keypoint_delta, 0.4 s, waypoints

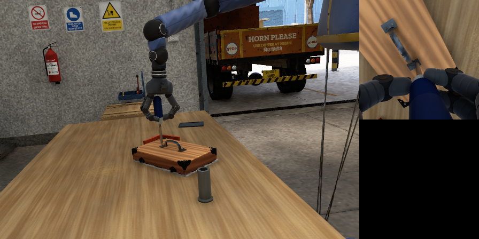R -103 289 1262, -7 100 0, -98 -6 -21, 16, tips 0 -20 157, 15 15 159, -15 22 159. Base. Camera 1222, -2 23 97, 100 8 0

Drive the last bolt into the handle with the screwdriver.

R500502499484498498513500504t500512494i500496498m500482490 B500500500
